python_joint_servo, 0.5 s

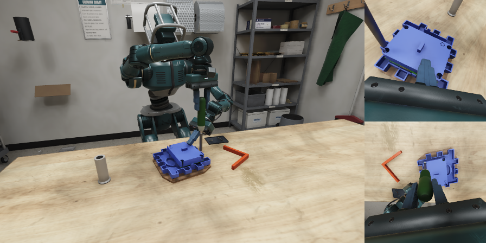R joints 107 4 -105 40 -68 95 33, 604 -78 274, -1 0 -100, 2 -100 0, 30. L joints 46 17 -55 87 69 -54 152, 511 -78 79, 21 -76 -61, -97 -26 0, 0. Torso joints 347. Base. Camera 1174 -435 466, -84 41 -35, 44 90 -2
right.servo_j([1.876, 0.068, -1.839, 0.694, -1.188, 1.654, 0.582])
right.gripper.move(0.030)
left.servo_j([0.797, 0.302, -0.965, 1.524, 1.200, -0.943, 2.647])
left.gripper.move(0.000)
torso.move(0.347)
base.move(0.000, 0.000, 0.000)

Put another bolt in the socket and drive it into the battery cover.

right.servo_j([1.994, 0.220, -1.796, 1.105, -1.146, 1.648, 0.837])
right.gripper.move(0.000)
left.servo_j([0.908, 0.434, -1.011, 1.673, 1.233, -1.151, 2.454])
left.gripper.move(0.010)
